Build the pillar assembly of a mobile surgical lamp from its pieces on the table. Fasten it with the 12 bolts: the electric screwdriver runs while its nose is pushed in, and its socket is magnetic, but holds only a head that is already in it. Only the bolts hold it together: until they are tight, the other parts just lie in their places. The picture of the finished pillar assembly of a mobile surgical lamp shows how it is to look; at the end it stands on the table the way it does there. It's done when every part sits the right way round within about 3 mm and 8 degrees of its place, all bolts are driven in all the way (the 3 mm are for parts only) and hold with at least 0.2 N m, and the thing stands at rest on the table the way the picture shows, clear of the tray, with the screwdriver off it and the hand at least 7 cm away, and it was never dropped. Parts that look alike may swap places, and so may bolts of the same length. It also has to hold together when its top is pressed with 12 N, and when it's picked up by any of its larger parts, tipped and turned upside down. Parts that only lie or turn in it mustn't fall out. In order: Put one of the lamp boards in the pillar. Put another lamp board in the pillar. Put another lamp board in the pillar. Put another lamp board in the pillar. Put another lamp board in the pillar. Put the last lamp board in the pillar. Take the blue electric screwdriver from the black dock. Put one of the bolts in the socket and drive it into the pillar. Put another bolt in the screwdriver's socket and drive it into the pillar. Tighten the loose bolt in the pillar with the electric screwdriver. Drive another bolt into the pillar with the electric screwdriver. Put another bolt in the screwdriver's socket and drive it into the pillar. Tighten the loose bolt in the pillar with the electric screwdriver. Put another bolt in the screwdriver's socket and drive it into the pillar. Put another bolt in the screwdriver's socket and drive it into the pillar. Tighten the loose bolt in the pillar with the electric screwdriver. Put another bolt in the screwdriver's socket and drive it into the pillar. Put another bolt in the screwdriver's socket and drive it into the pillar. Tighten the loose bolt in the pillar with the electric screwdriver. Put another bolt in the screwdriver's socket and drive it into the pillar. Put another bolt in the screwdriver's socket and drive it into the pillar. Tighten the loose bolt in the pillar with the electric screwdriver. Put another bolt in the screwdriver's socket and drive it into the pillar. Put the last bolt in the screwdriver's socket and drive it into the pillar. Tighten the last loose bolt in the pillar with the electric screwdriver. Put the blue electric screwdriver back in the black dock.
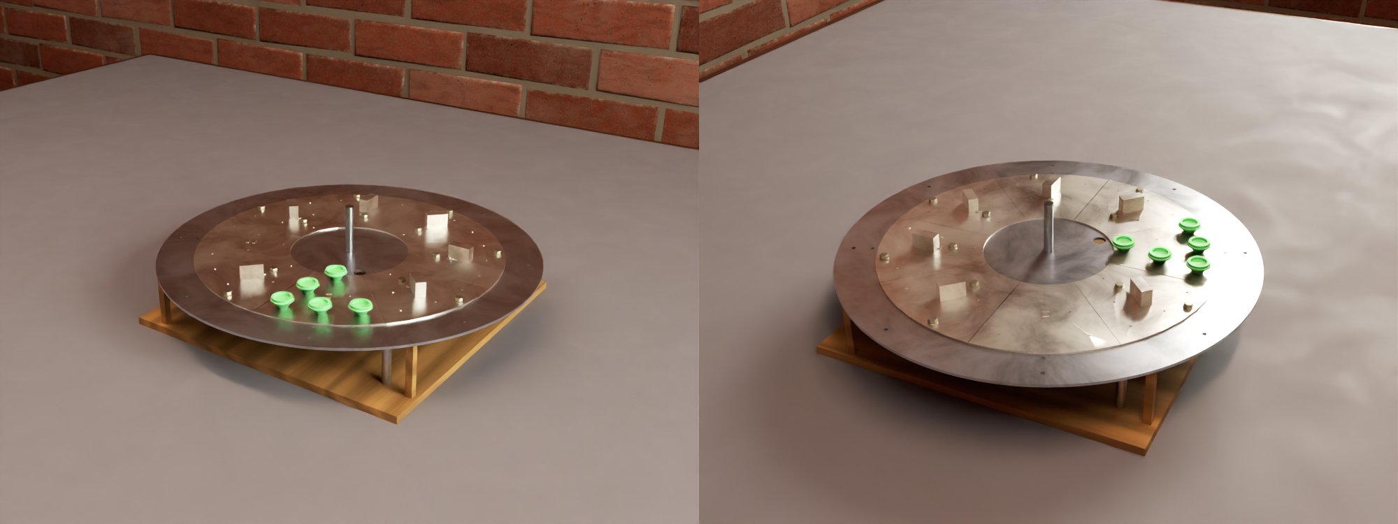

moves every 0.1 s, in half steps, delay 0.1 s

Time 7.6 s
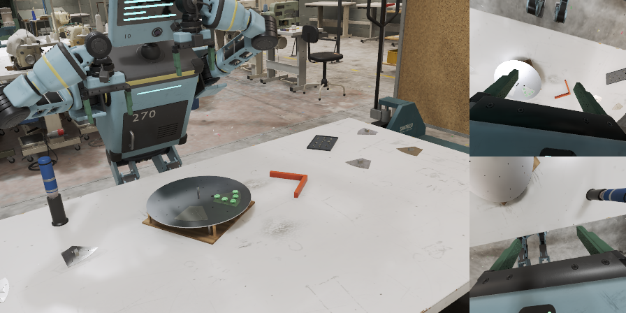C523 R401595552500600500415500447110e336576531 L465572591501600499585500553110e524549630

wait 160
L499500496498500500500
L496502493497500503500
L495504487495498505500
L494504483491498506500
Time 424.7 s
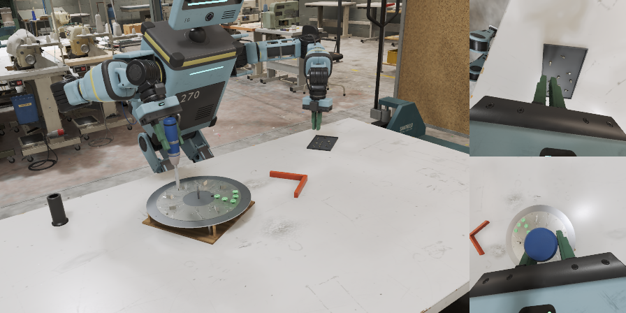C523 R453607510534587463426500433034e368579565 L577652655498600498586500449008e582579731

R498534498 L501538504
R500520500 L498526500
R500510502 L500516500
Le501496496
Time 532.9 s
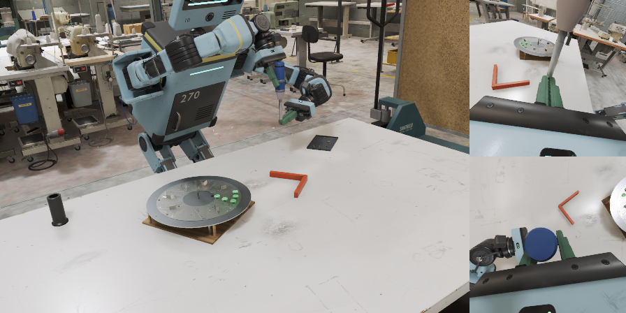C523 R536591607534586463426500433034e457555581 L535625608428526436434501575002e576614720

hold
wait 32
R500504500
R500506500 L498498498
R500510500
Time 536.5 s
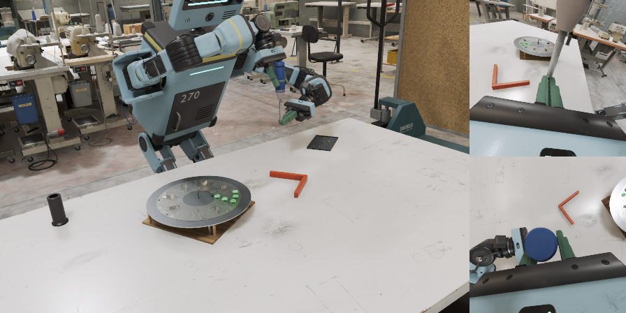C523 R537591607534587463426500433034e458555581 L535626608428526436434501575002e576614720

R500512500
L498494498495500505500
L498492498490500510500
L498492498487500515500
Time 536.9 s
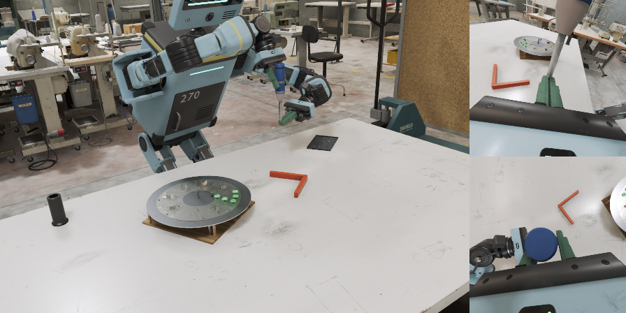C523 R536592607533587462426500433034e458556581 L535626608428525436434501575002e575615720

L500494498485500518500
L497496497483498518500
L497496497483498518500
L497494497487500515500
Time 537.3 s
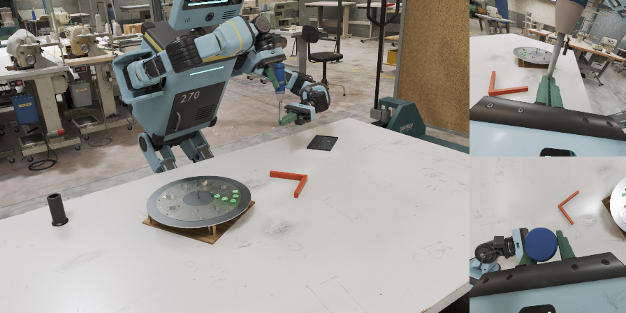C523 R536592607533586462426500433034e457556581 L535625607426511434433501575002e572622721

L498494498490500510500
R500502500
R500500500 L500496500
R500498500
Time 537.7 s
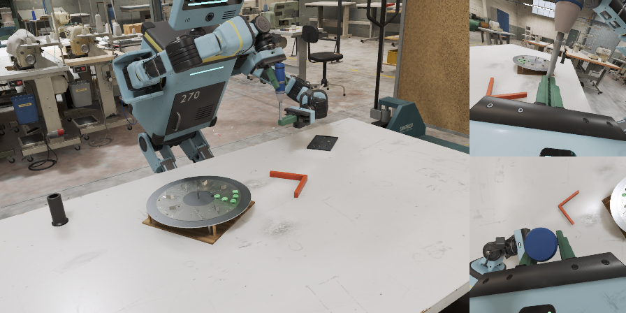C523 R536592607534586463426500433034e457556581 L535625607426500433433501574002e569627721

R500496500
hold
hold
hold
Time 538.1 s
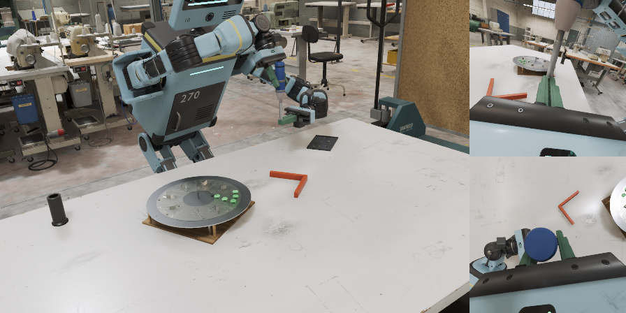C523 R537591607534587463426500433034e457555581 L535625607426500433433501574002e569627721

hold
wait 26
L500500500500500500514
L500500500500500500509
hold
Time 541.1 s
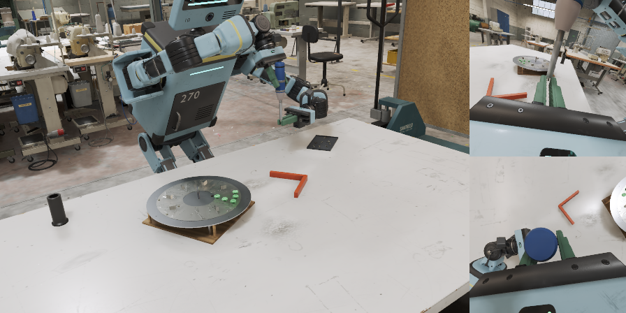C523 R536591607533587463426500433034e457555581 L535625607426500433433501574011e569627721

hold
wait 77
R500490502 L505502505
R500482500 L512504510502500498500
R493482495 L518516517512500487500
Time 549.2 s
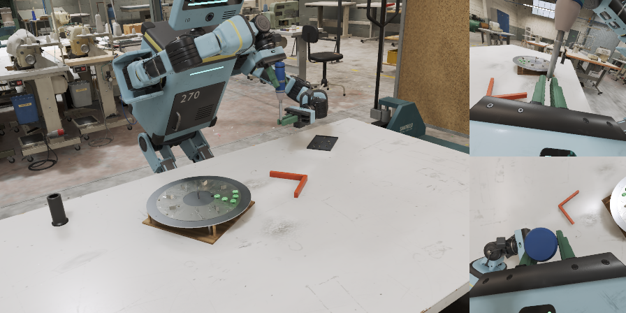C523 R537591607533587463426500433034e457555581 L535625607426500433433501574011e569627721

R485486487 L521532522525500472500
R466492468 L524544523538500459500
R447500452 L524550523548502447500
R433508439 L531550528550502440500e536402486
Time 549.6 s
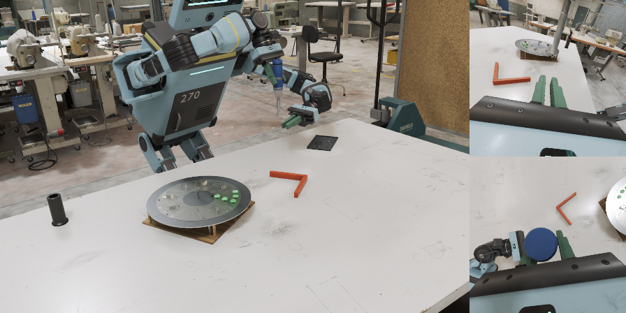C523 R533588603534587463426500433034e454554578 L539631612428525435433501575011e574617724

R428510434 L539548537550502438500
R428512434 L554540550544508437500
R430514433 L569534563537518437500
R429512430e408516463 L577524573524530441500
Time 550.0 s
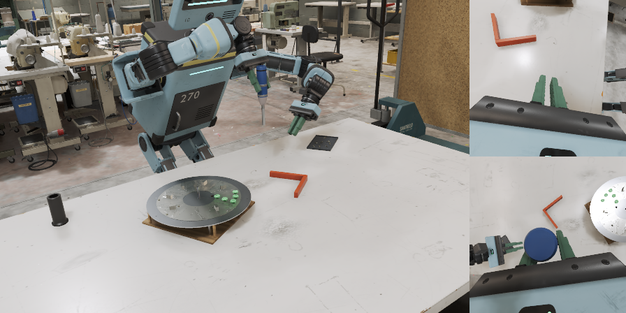C523 R518591589534587463426501433034e437558567 L548642619450574455437504577011e580599721

R426510426 L578516575514540452503
R427508428 L576510575511546459500e504472530
R428506432 L576510575510550463495
R430508431 L576506575513550466500
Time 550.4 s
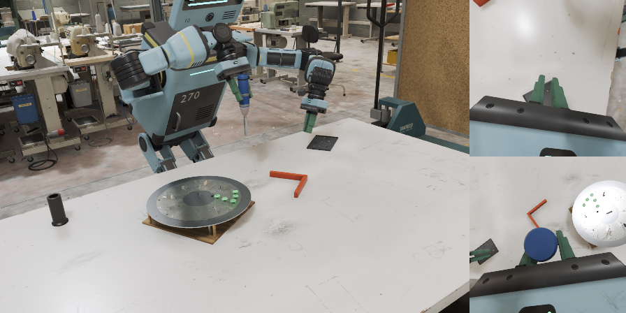C523 R502593574534587463426500433034e416563560 L565646636474594476463513592014e582592726

R429508430e407518496 L578504575515550468500
R429508430 L571510570516546472500
R428508432 L561518562515542476500e497490523
R428510432 L545528545511532483500
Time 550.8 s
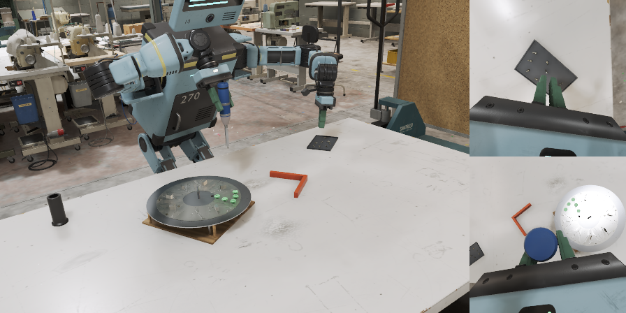C523 R487595558534587463426500433034e396568558 L582648652492599493501508600008e582589733

R428512432 L529540528508518490500
R428514432 L514546515505508495500
R430510431 L505540503
R429510430 L498532500
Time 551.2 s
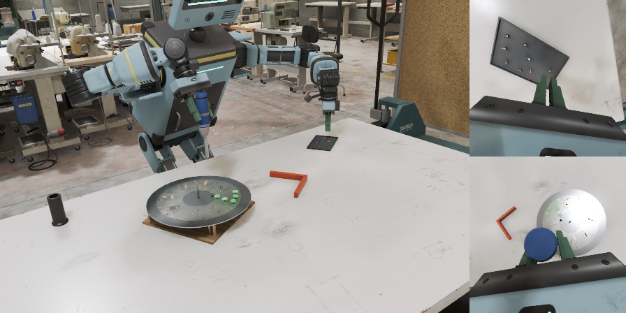C523 R471598543534587463426500433034e378572562 L589655659501600499518501598008e581590735

R427510430 L498520498
R431516435 L500510500
R439522446
R459532462
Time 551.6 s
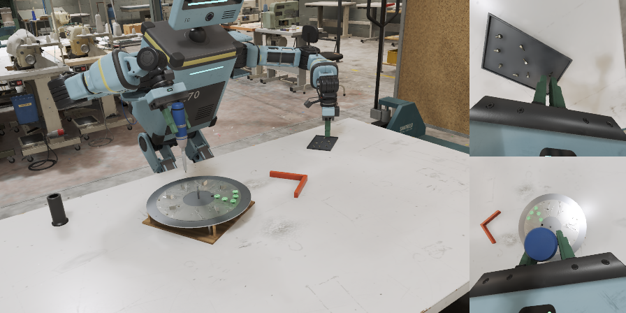C523 R455601528534587463426500433034e365577567 L589660659501600499518500598008e581592735

R477542478
R490546492
R496540499
R498528500
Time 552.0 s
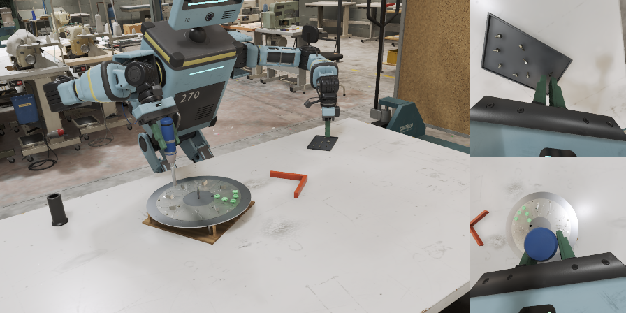C523 R449610522534587463426500433034e360579570 L589660659501600499518500598008e581592735

R498518500
R498508500
hold
hold
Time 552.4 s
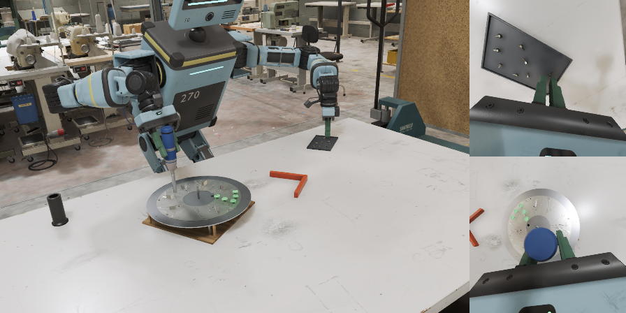C523 R449615522534587463426500433034e359581570 L589660659501600499518500598008e581592735

R500498502
hold
hold
R500498500
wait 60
L500500500500496500500
R500504500 L500500498500482500500
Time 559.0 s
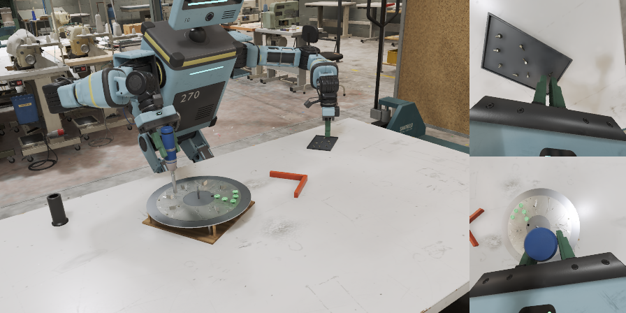C523 R449615522534587463426500433034e359581570 L589660659501600499518500598008e581592735

R500508500 L499498496500462500500
R500508500 L497496495500440500500
R500506500 L496496493500426500500
R498506500 L496496493500422500500e502496491
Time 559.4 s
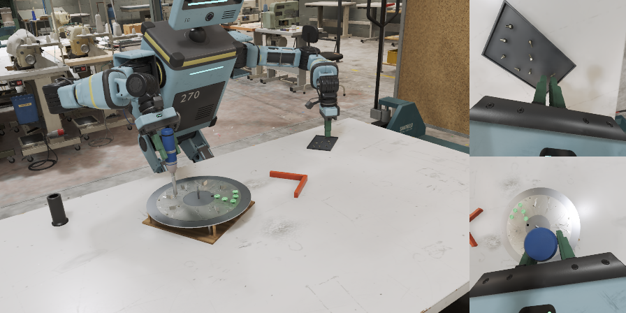C523 R449617522534587463426500433034e359581570 L589660658501600499490501600008e581592734

R498504500 L498496492500420500500
L496496493500418500500
L496496493500418500500
L496498491500420500500
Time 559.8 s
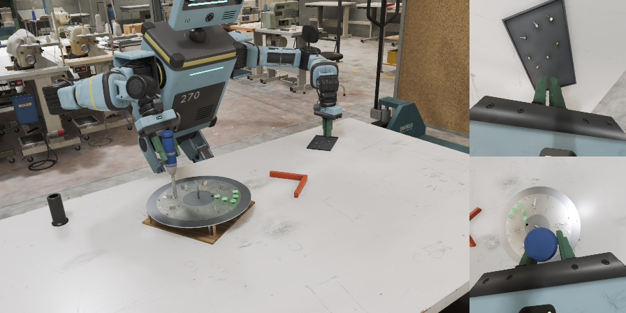C523 R449618522534587463426500433034e359582570 L588659656501600500436501576008e581592732

L496496491500420500500
L496496493500420500500e501498494
L496496493498420500500
L496494493498420500500
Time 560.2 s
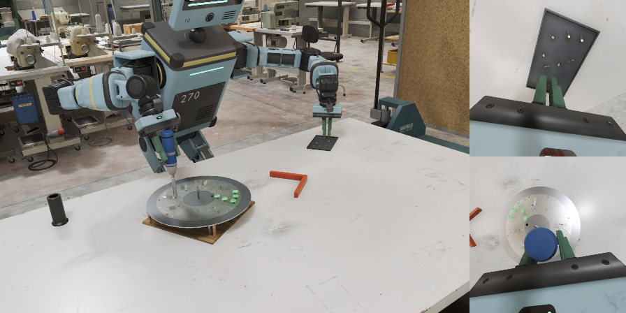C523 R449618522534587463426500433034e359581570 L587658654501600500403501526008e581593730

L494496493500420500500
L496496491500420500500
L496496491500420500500e500498490
L496496493500418500500
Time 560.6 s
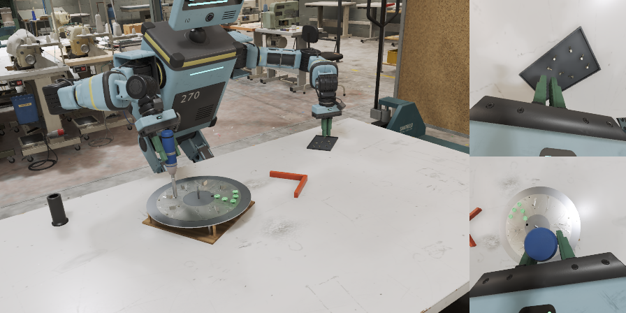C523 R449618522534587463426500433034e359581570 L586657652500600499406500466008e581593729

L498496492500420500500
L496498493500420500500
L496496493500420500500
L496498491500420500500
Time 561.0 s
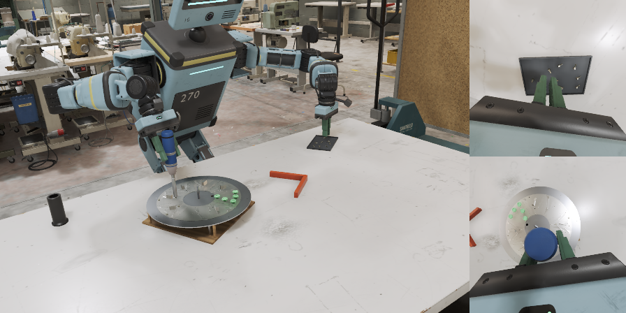C523 R449618522534587463426500433034e359581570 L586656650501600499443500418008e581594728

L496502491500424500500e502498489
L497512495500444500500
L498518498500464500500
L500520500500482500500
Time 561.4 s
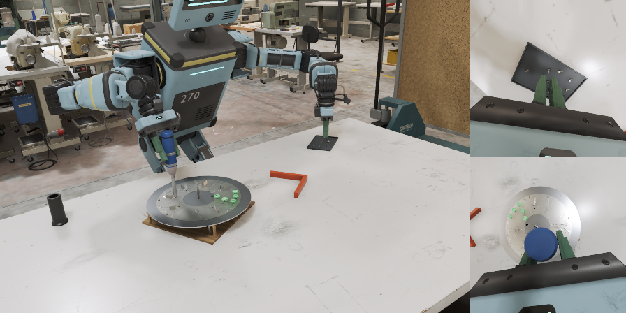C523 R449618522533587463426500433034e359582570 L585657649501600500491500400008e581594726

L500514500
L500508500
hold
hold
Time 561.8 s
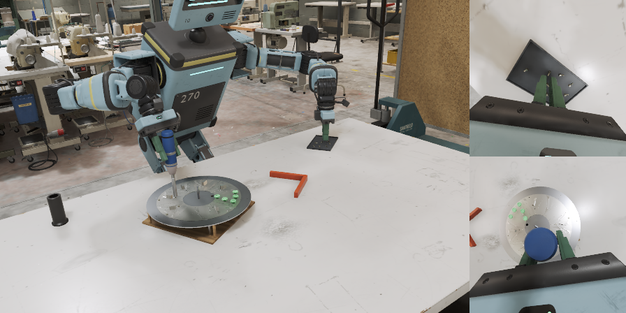C523 R449618522534587463426500433034e359581570 L585660648501600500500500400008e581596725

hold
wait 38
R500500500 L504500501
R500502500 L511504502500502500500
R500504500 L511506502500504500500
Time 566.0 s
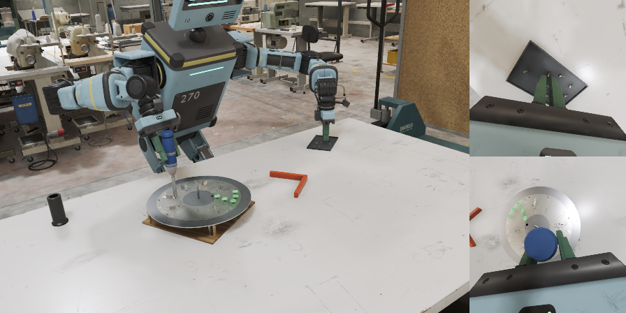C523 R449618522534587463426500433034e359582570 L586660649501600500499500400008e581596725

R500502500 L504510501
L500510500
R500500502 L500510500
R501500504 L502506500
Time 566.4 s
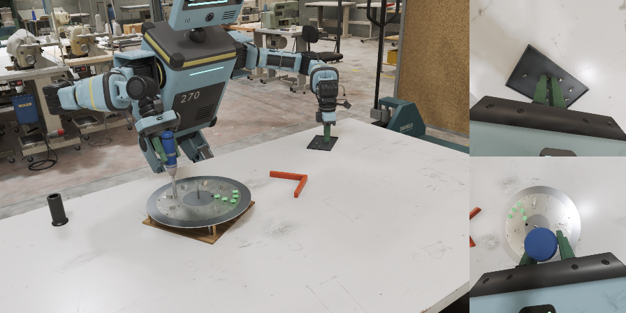C523 R449619522533587463426500433034e359582570 L586662649501600500498500400008e581596725

hold
R498500502 L500500500
R498502500
hold
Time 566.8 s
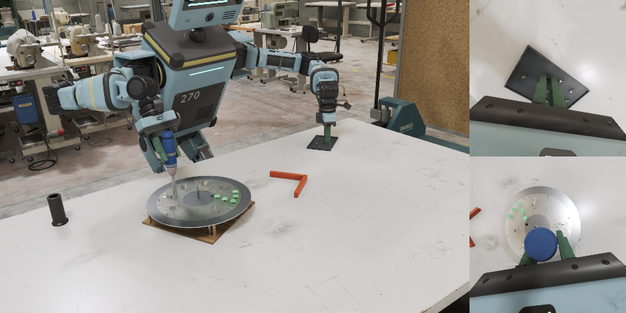C523 R448619522534586462426500433034e359582570 L587663649501600500497500400008e581597725

R500500498
hold
R502500498
R502500500
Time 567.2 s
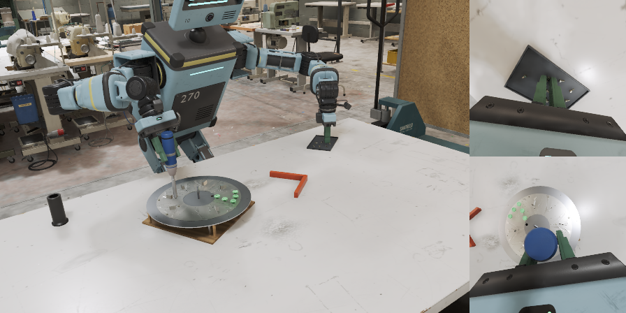C523 R448619522534587463426500433034e359582570 L587663649501600500497500400008e581597725

R500500502
hold
hold
hold
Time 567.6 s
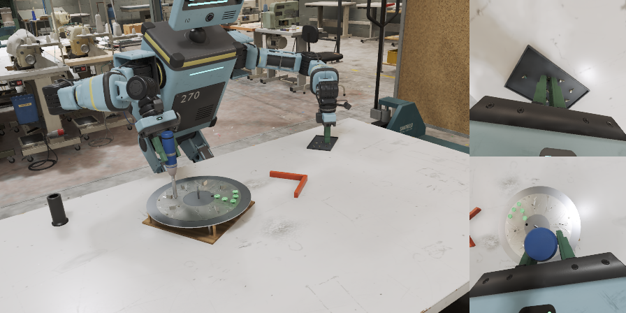C523 R449619522534586463426500433034e359582570 L587663649501600500497500400008e581597725

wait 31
R500502502 L500500500500500500503
R500504500 L500500500500500500503
R500508500 L500500500500500500503
R500510500 L500500500500500500496
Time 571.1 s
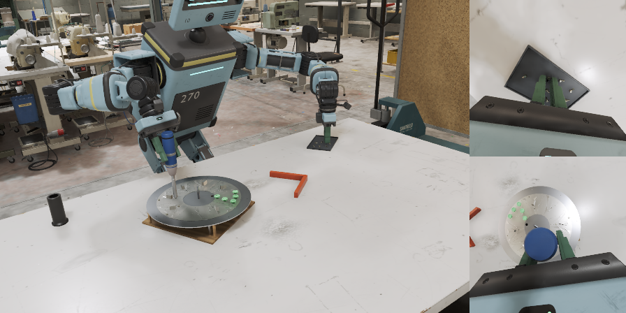C523 R449619522534586462426500433034e359582570 L587663649501600500498500400011e581597725

R500510500
R500510500
hold
hold
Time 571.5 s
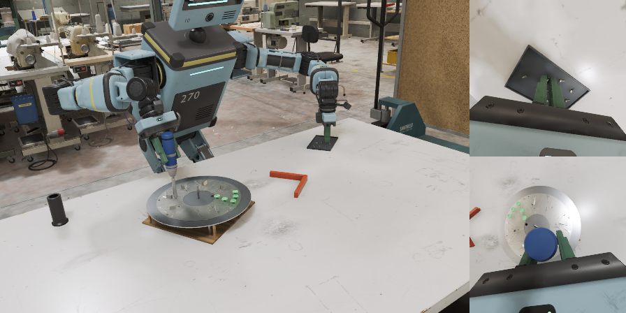C523 R448620522534586462426500433034e359582571 L587663649501600499497500400006e581597725

hold
R500510500
hold
hold
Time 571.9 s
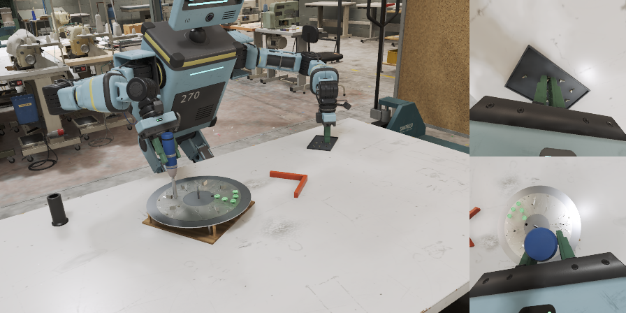C523 R448620522534586462426500433034e359582571 L587663649501600499498500400006e581597725

hold
hold
hold
hold
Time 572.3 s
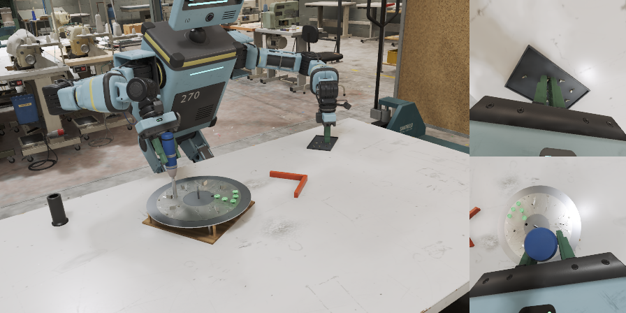C523 R448620522534586462426500433034e359582571 L587663649501600500498500400006e581597725

hold
hold
hold
R500508498
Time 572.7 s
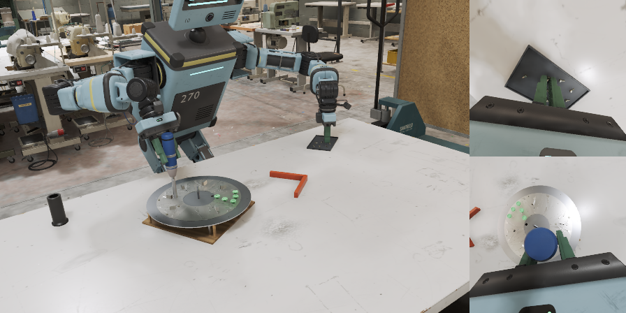C523 R448620522534586462426500433034e359582571 L587663649501600500498500400006e581597725

hold
hold
hold
hold
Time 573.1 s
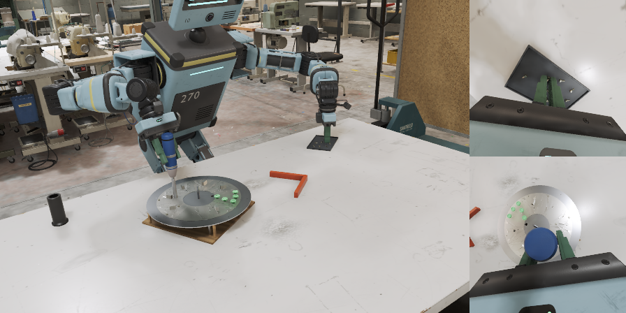C523 R448620522534586463426500433034e359582571 L587663649501600499498500400006e581597725

hold
R500508500
hold
R500508500
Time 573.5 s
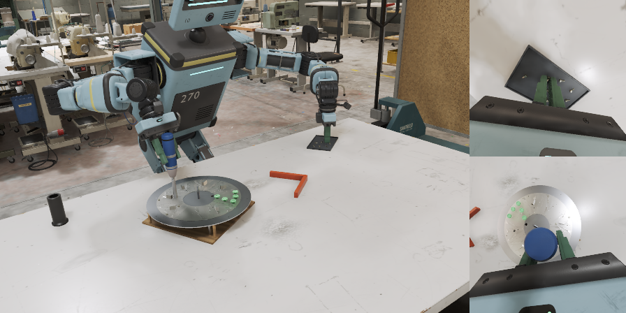C523 R448620522534586462426500433034e359582571 L587663649501600499498500400006e581597725

hold
R500508500
hold
R500508500
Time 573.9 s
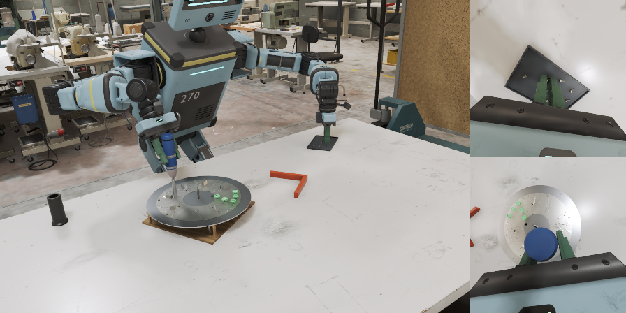C523 R449620522534586463426500432034e358582571 L587663649501600499498500400006e581597725

R500508500
R500506500
R500502500e500492500
R500500500
